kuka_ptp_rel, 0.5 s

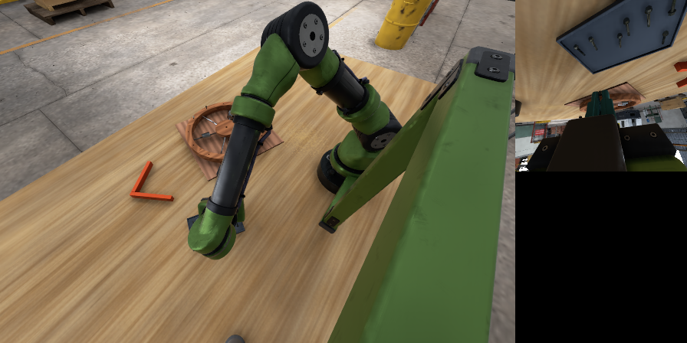R joints -42 47 44 99 -93 107 -58, 222 321 72, 44 -49 -75, 73 68 -1, 6. Camera 23 444 534, 34 -44 -83, -79 -61 0

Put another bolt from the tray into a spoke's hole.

PTP_REL {A1 23.36, A2 -8.42, A3 10.45, A4 2.06, A5 15.95, A6 -12.01, A7 -7.23}
GRIP(5.3)
